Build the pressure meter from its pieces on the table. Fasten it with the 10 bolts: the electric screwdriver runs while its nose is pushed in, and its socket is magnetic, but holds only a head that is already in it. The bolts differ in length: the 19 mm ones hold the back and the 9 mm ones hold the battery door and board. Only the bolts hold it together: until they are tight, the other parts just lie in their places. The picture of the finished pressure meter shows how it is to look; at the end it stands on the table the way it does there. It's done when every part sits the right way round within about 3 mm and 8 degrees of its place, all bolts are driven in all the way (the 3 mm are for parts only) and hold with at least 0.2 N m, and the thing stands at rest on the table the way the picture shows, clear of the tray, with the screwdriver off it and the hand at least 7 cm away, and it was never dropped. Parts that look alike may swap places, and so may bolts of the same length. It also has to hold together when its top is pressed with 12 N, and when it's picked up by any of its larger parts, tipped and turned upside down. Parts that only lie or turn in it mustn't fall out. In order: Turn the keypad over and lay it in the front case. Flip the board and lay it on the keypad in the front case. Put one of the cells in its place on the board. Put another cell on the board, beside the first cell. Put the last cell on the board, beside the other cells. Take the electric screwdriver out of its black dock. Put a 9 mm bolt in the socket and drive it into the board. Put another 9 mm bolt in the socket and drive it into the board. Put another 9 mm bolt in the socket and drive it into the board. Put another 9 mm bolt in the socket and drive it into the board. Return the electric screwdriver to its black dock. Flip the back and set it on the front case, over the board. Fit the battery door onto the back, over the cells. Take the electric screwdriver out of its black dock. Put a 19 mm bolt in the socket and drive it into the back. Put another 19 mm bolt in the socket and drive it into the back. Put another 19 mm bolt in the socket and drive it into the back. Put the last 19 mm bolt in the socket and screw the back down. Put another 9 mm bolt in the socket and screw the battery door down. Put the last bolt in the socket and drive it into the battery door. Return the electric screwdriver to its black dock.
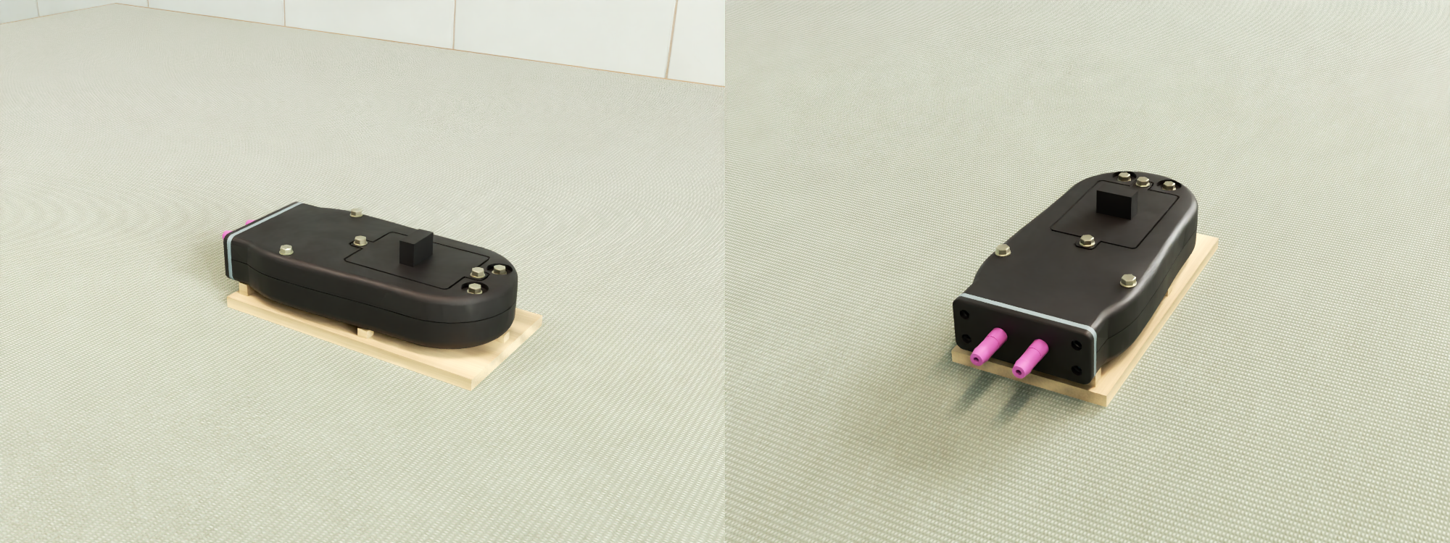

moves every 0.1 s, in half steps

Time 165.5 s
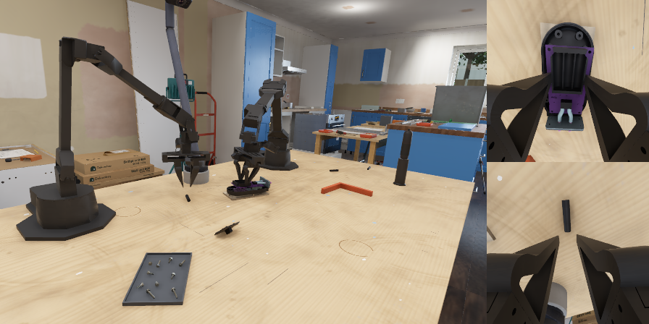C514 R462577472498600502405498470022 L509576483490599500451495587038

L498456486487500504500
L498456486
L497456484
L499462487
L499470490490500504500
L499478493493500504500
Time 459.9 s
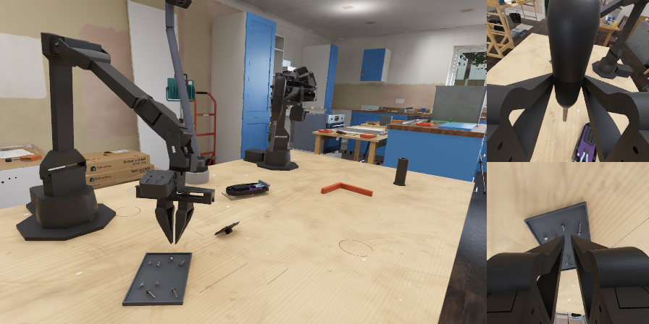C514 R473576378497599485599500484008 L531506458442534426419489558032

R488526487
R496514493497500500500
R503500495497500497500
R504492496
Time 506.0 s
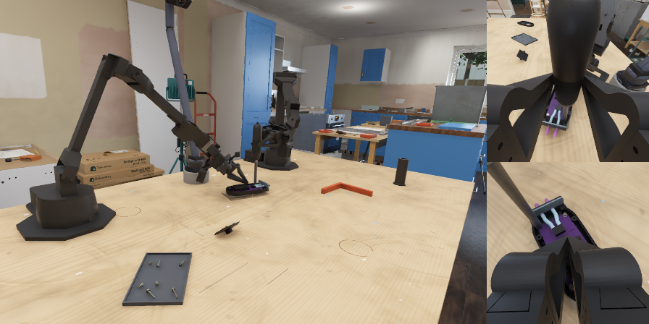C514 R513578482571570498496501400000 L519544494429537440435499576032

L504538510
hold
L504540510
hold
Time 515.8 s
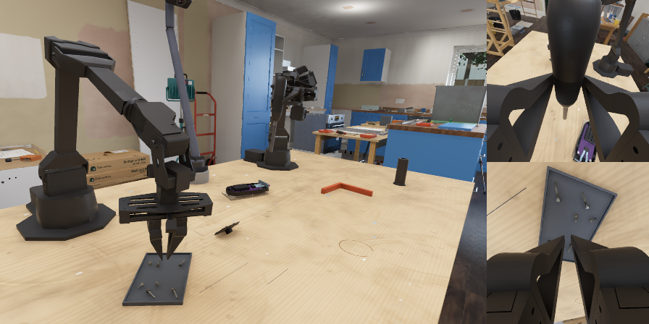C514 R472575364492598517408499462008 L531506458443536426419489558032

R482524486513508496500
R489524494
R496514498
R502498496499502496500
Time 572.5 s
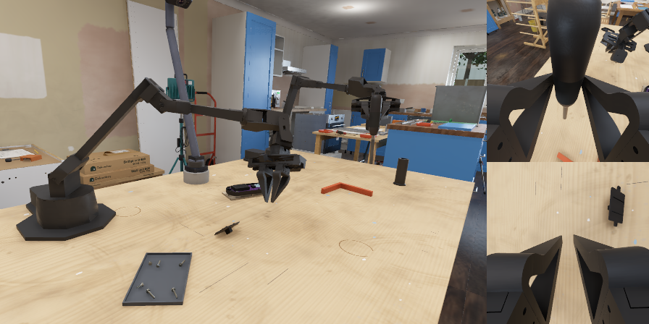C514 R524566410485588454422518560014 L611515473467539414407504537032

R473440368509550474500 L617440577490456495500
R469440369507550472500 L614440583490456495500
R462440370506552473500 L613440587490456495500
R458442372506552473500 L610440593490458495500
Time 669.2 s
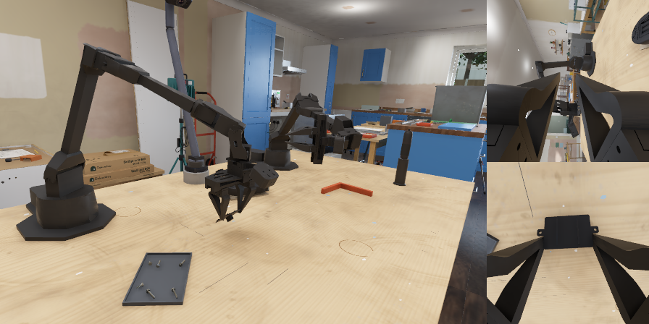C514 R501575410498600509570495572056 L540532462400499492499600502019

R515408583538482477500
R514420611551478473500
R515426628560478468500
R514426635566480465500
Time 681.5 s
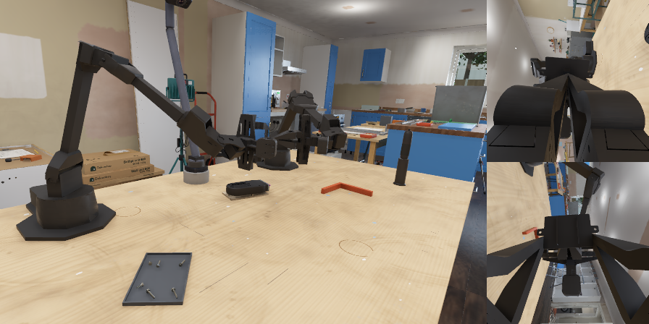C514 R528531456568498573499400498056 L529532461401500490500600503000

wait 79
L488472505
L496478504493502498500
L501482501494502500500
L507486502496500498525
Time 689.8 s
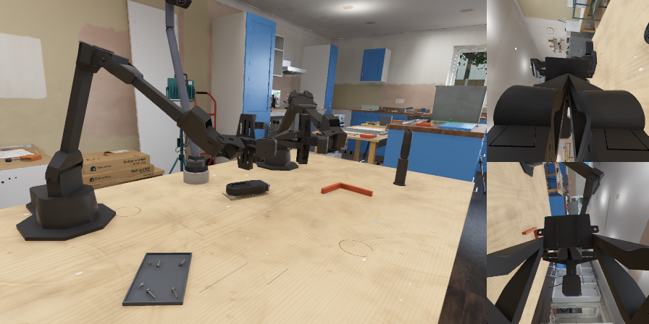C514 R528531456568498573499400498056 L528532461400501490500600502000

L508488500
hold
hold
hold
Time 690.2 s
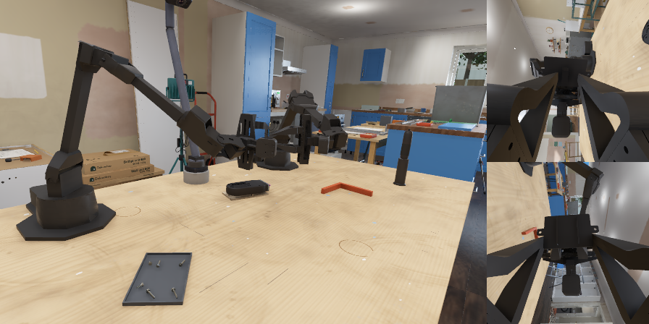C514 R528531456568497573499400497056 L529533461401501490501600503025

L504482502
L504476502
L504474502
L504474502494500500500
hold
hold
L503474503
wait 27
L497468505492500500500
L490460507
L484458509490498501500
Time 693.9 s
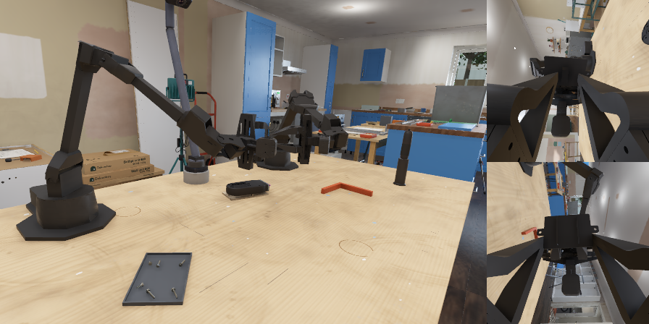C514 R528531456568497573499400497056 L530532461401501490501600503025

L478456509
L477452510487500501500
L478448509
L484448509487500501500
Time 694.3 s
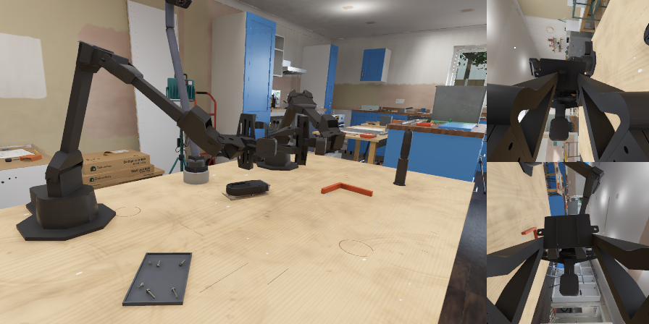C514 R528531456568497573499400497056 L527533461401501490500600503025

hold
L495454507
L498460504490500501493
L498462504
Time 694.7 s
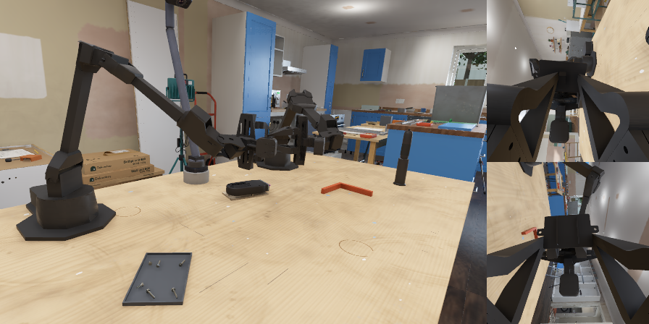C514 R528531456568497573499400497056 L526533461401500490500600503025

L498462504492500500493
L498464504492500500493
L498466504492500497494
L498468504492500497495
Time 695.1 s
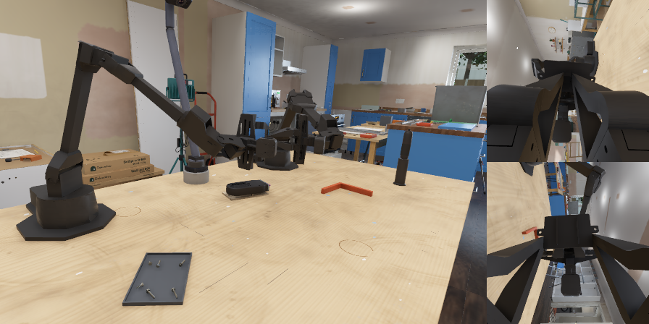C514 R528531456569498573499400498056 L526532461401499489499600502010

L498470504492500497497
L498472504492500497497
hold
hold
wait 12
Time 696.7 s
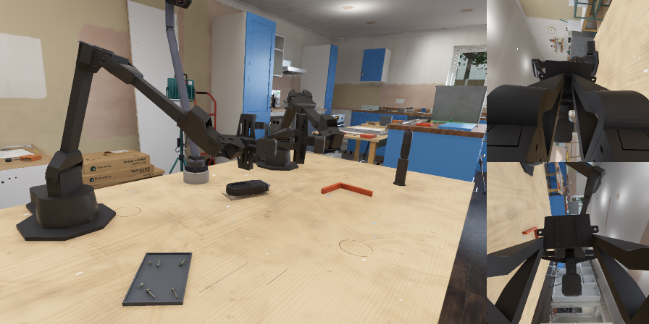C514 R528531456569498573499400498056 L526532461401499490499600502007

hold
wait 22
R499468501502500493515
hold
hold
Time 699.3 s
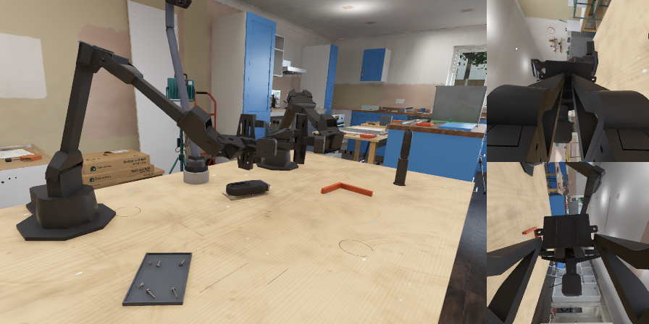C514 R528531456569498573499400498065 L526532461401500490500600502007

hold
R493468495
R480466480500500492500
R464464465
R450464450
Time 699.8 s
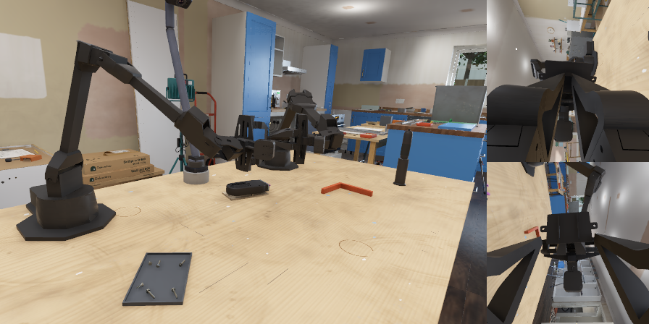C514 R526532454569498573500400498066 L526532461401500490500600502007

R444460446499500490500 L503472503494500500500
R445464450 L510478502
R450468459496498493493 L518484502496500501500
R461474471492498494500 L525484501
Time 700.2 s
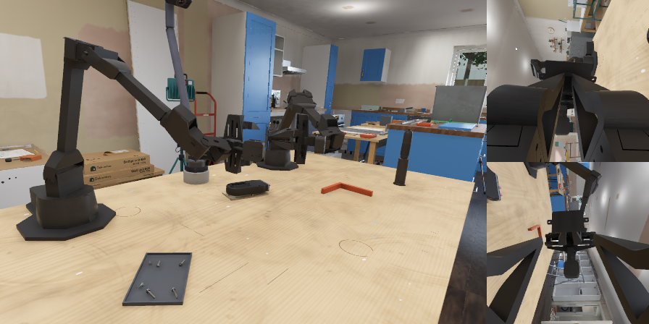C514 R520532447568498573499400498064 L527532462401500490500600502007

R470480476487496498500 L521482503496500498500
R478486472479494500493 L502480509500502492500
R478496461471494504500 L476482518507506483500
R475506445461494508493 L450494528516510473500
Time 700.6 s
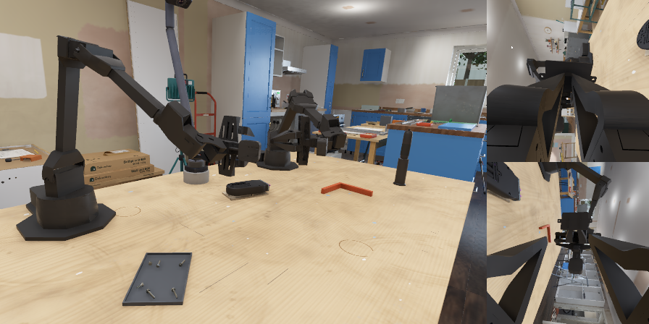C514 R515535442565510575505401509048 L528535463400505491504600507007

R474514429453496510500 L427504538522514459500
R469520415448498514493 L414514550529516445500
R467524403445500517500 L412522557532516437500
R465526392444504518493 L417528560529512431500
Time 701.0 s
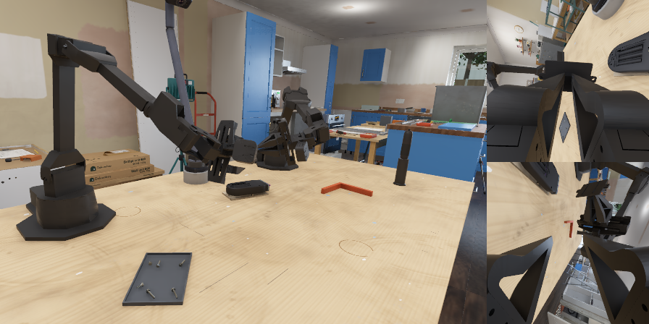C514 R511543432561533572515406530038 L518543468404528502528593525007

R464528382441506518500 L430528560524508428500
R462528373442508519493 L442526558518504425500
R461532369444510521500 L454522554514500423500
R461542366449512524493 L466520549509496420500
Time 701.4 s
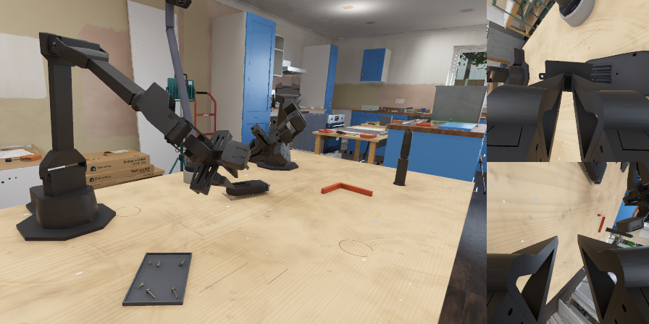C514 R503554412554564555532424556020 L507555478426566514565564540007

R458550366452512527500 L476518543500492416500
R457548364455514527493 L487514533492488413500
R452548363456514529500 L494506524482486414500
R448548361457514527500 L498494513472486418500
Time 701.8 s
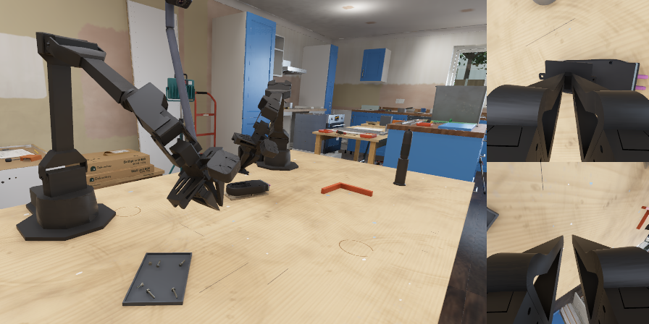C514 R495563392545583535548445569011 L506564483464592513584527547007

R443542361457514527500 L500482503463486426500
R439536359457514527500 L499476493459488440500
R436530359456514526500 L498480489463492455500
R434522357456514526503 L499498490473496470500
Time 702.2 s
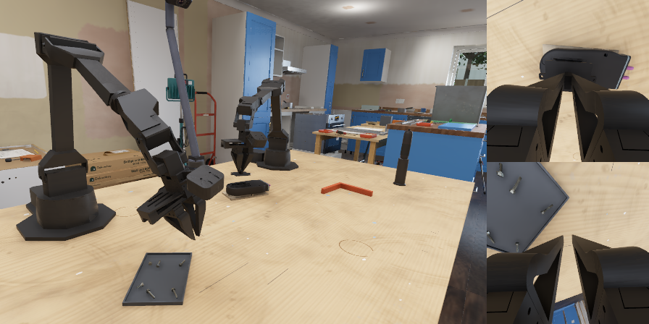C514 R486570375533593516558466574011 L506566483494600499586506550007

R436518362458512525500 L499512493484498482500
R442516375462510521497 L499512496
R448520396468508518500 L499508499
R460526426477506513500
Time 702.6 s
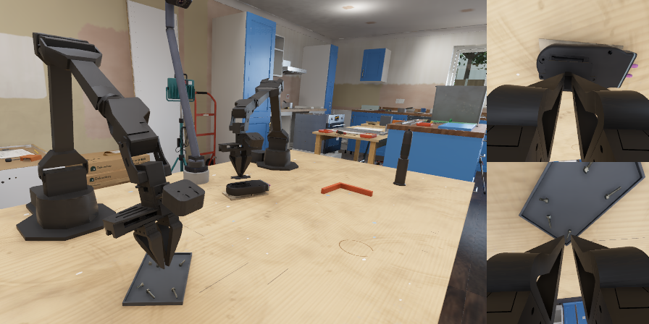C514 R476575356521598496566489575008 L506569482502600493586502550007

R471530453484506509500
R483530475 L499498499
hold
R499504493496500498500
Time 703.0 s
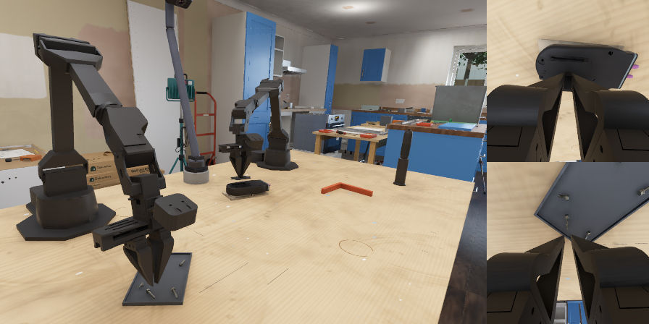C514 R472579351517598489568497574008 L506570482502600493586502550007

R503490495
R504486496497500497500
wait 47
L497492497
hold
hold
hold
hold
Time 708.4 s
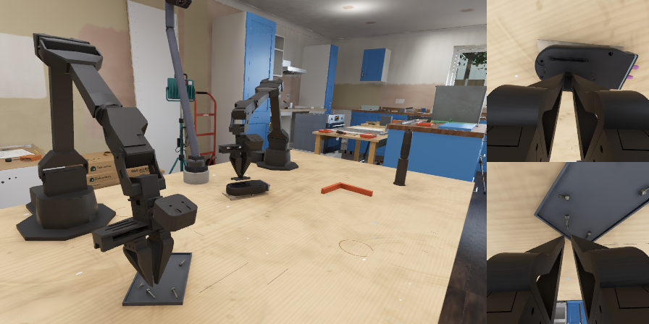C514 R472579351517598489568497574008 L506570482502600493586502550007

hold
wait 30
L499482496493500498500
L499474496487500498500
L499474496483502496500
